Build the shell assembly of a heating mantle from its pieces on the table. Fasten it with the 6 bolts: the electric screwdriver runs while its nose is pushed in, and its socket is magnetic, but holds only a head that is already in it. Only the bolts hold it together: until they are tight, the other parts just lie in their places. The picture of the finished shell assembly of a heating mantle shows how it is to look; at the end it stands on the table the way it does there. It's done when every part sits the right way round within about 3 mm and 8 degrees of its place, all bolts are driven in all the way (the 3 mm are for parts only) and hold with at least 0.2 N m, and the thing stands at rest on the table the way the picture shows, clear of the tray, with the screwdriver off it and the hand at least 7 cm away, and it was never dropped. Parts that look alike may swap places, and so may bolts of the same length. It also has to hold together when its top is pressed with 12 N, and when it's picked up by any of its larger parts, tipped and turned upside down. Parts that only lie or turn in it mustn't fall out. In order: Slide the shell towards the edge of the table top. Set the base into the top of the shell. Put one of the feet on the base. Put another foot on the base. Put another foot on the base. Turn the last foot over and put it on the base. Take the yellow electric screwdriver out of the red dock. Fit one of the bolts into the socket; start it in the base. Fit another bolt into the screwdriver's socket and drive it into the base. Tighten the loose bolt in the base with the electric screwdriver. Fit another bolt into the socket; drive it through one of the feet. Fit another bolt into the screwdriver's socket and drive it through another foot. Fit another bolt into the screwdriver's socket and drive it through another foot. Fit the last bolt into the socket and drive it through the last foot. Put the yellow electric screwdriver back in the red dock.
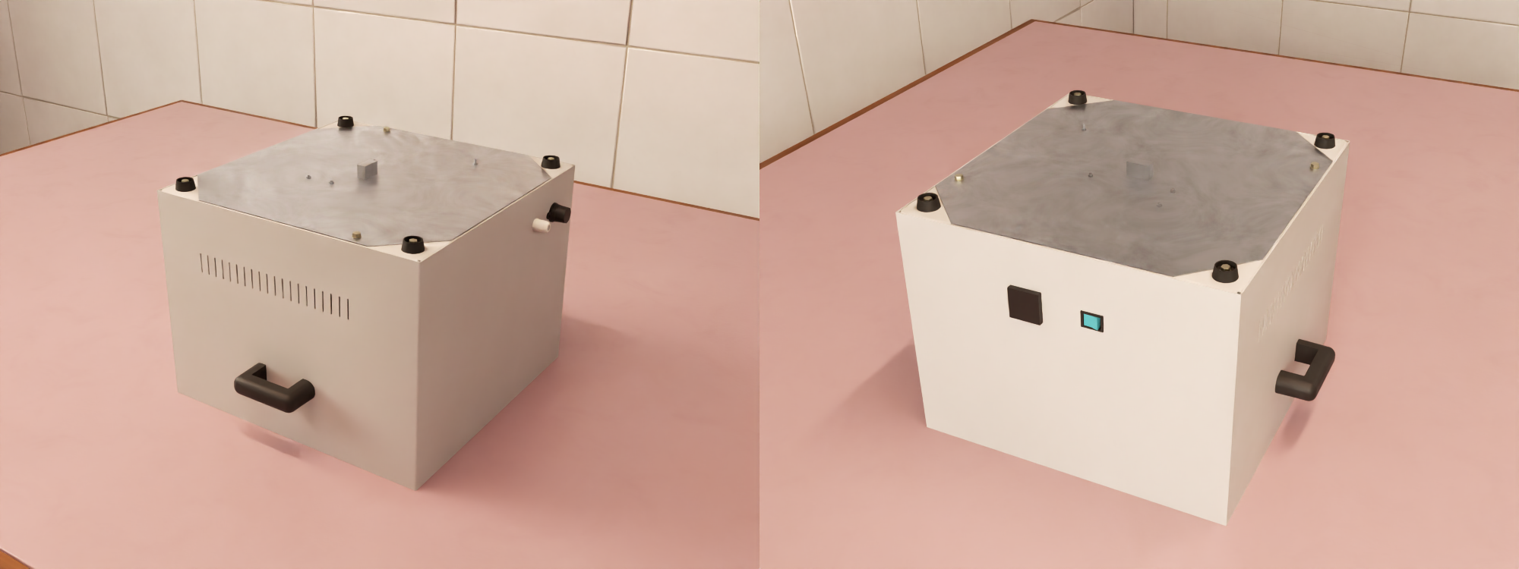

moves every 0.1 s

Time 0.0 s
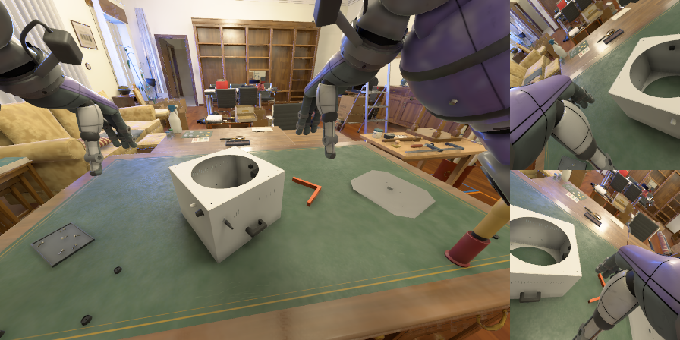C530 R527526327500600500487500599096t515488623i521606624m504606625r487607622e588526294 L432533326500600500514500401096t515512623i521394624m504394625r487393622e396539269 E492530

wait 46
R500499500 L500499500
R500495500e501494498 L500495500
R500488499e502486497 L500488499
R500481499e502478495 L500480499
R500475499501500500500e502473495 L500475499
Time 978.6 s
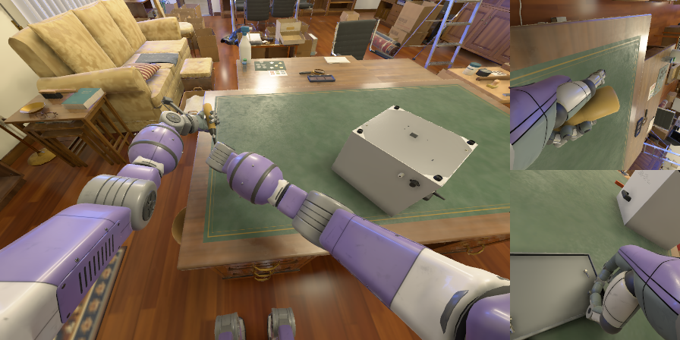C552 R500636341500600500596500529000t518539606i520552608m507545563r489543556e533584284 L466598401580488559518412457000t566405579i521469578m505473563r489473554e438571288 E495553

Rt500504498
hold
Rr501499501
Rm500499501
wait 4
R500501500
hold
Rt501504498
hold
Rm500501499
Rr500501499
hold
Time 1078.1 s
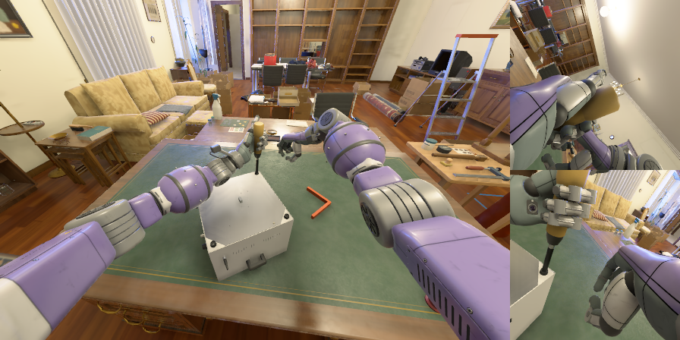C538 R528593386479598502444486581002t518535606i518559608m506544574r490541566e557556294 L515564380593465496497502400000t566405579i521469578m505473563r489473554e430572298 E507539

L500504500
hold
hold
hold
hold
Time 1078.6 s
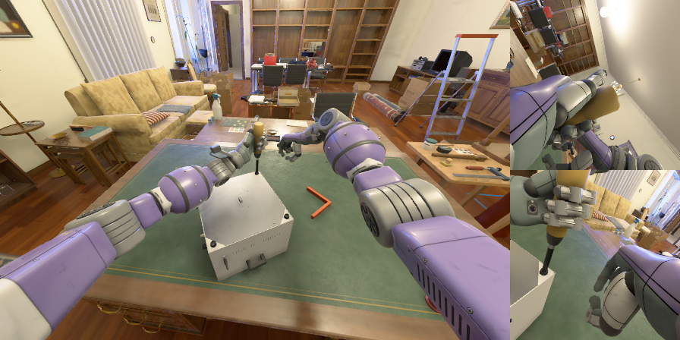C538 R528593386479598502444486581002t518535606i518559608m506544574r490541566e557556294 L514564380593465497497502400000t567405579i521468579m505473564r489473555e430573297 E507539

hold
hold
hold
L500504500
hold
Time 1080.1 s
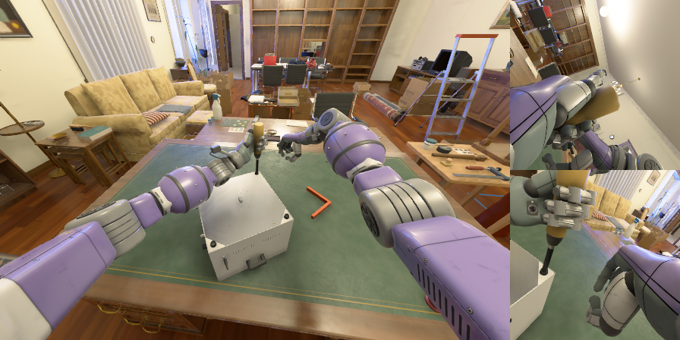C538 R528593386479598502444486581002t518535606i518559608m506544574r490541566e557556294 L515564380593465496497503400000t567405579i521468578m505473563r489473554e430572298 E507539

hold
hold
hold
hold
hold
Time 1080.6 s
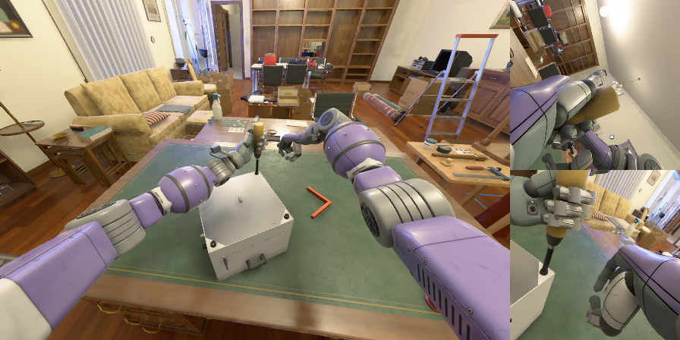C538 R528593386479598502444486581002t518535606i518559608m506544574r490541566e557556294 L515564380593465496497503400000t567405579i521468578m505473563r489473554e430572298 E507539

hold
hold
hold
hold
hold
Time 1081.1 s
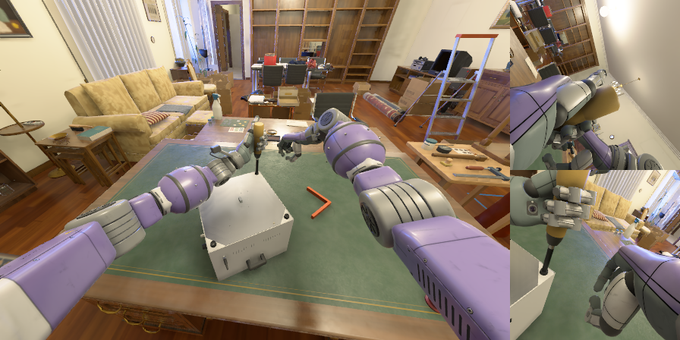C538 R528593386479598502444486581002t518535606i518559608m506544574r490541566e557556294 L515564380593465496497503400000t567405579i521468578m505473563r489473554e430572298 E507539

hold
hold
hold
hold
hold
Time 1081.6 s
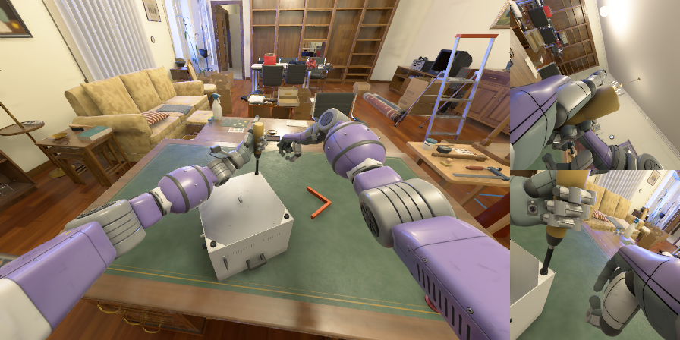C538 R528593386479598502444486581002t518535606i518559608m506544574r490541566e557556294 L515564380593465496497503400000t567405579i521468578m505473563r489473554e430572298 E507539

hold
hold
hold
hold
hold
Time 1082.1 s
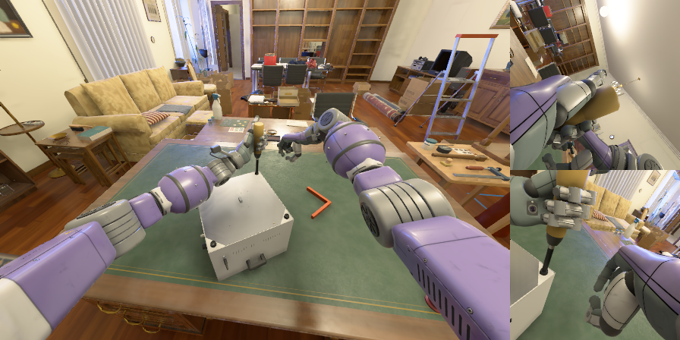C538 R528593386479598502444486581002t518535606i518559608m506544574r490541566e557556294 L515564380593465496497503400000t567405579i521468578m505473563r489473554e430572298 E507539

hold
hold
hold
hold
hold
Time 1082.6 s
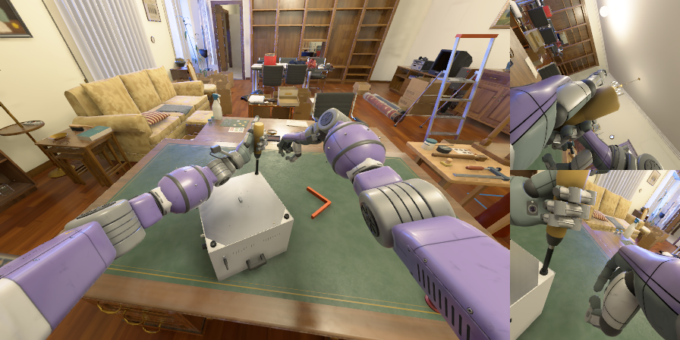C538 R528593386479598502444486581002t518535606i518559608m506544574r490541566e557556294 L515564380593465496497503400000t567405579i521468578m505473563r489473554e430572298 E507539

hold
hold
L500502500
L499501500
L498499500
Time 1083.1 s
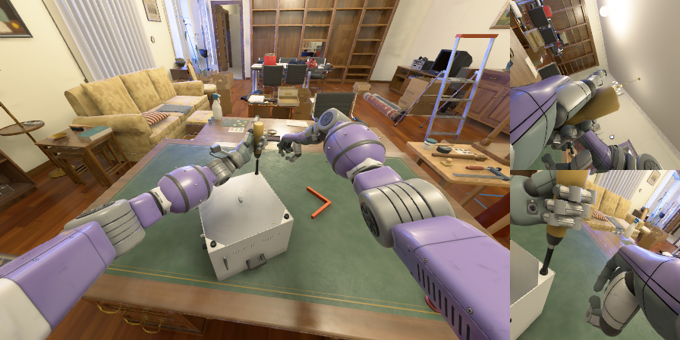C538 R528593386479598502444486581002t518535606i518559608m506544574r490541566e557556294 L514564380593465496497502400000t567405579i521468578m505473563r489473554e430572298 E507539

L498498500
L498496500
L499494500
hold
L500495499
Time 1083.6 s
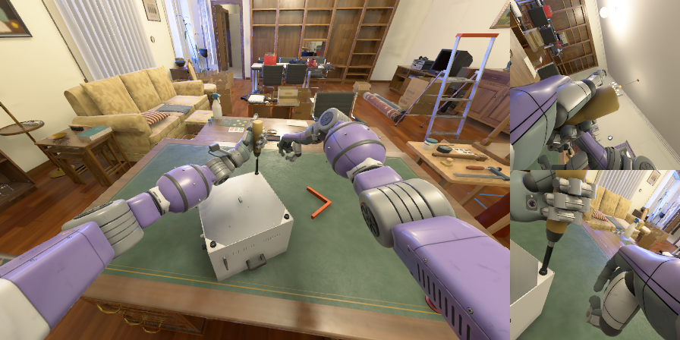C538 R528593386479598502444486581002t518535606i518559608m506544574r490541566e557556294 L514562379593463496497502400000t566405579i521468578m505473563r489473554e429572297 E507539

hold
hold
hold
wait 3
L500497500
L500490500
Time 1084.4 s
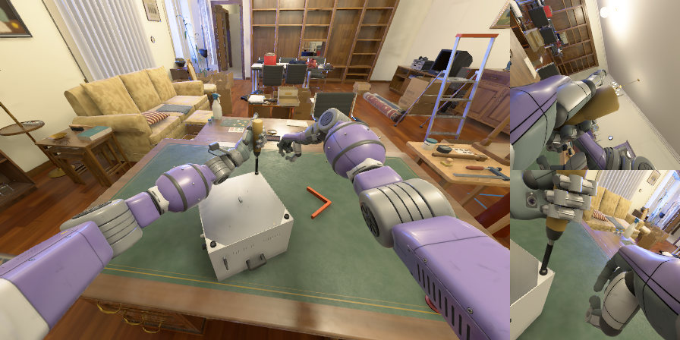C538 R528593386479598502444486582002t518535606i518559608m506544574r490541566e557556294 L514561379593463497497502400000t566405579i521468578m505473563r489473554e428572297 E507539

L500484500
L500480499
L500480499
L500481500
L501487500
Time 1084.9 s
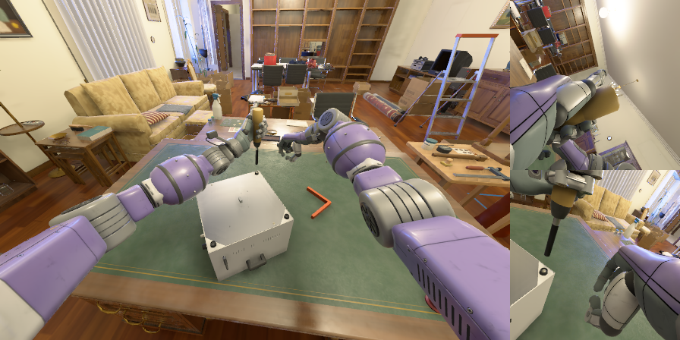C538 R528593386479598502444486581002t518535606i518559608m506544574r490541566e557556294 L514552379593463497497502400000t566405579i521468578m505473563r489473554e426569298 E507539

hold
hold
hold
hold
hold
hold
hold
L500499500
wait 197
B500501500
B499504500
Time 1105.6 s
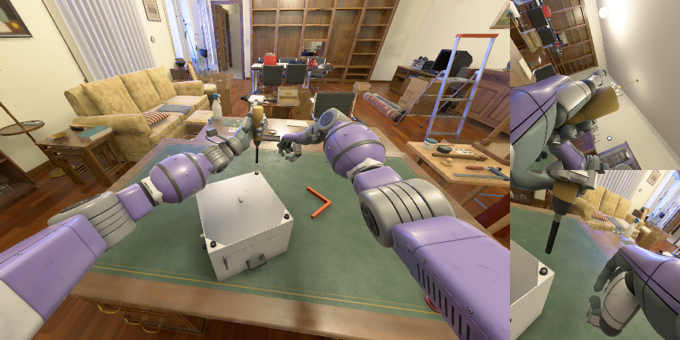C538 R528593386479598502444486582002t518535606i518559608m506544574r490541566e557556294 L514551379593463497497502400000t566405579i521468578m505473563r489473554e425568298 E507539

B499508500
B499513500
B498517500
B497520500
B497523500
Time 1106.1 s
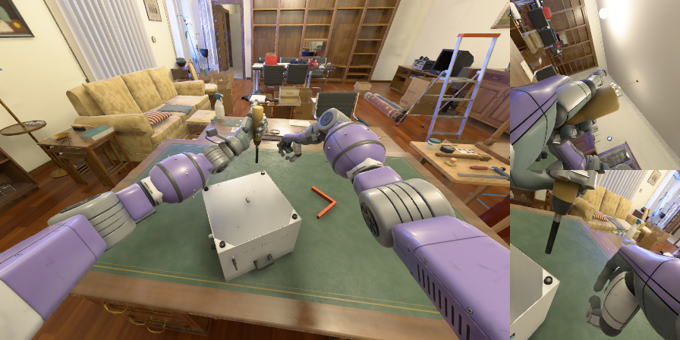C538 R528593386479598502444486582002t518535606i518559608m506544574r490541566e557556294 L514551379593463497497502400000t566405579i521468578m505473563r489473554e426568298 E507539

B497526500
B497529500
B496532500
B495535500
B495537500
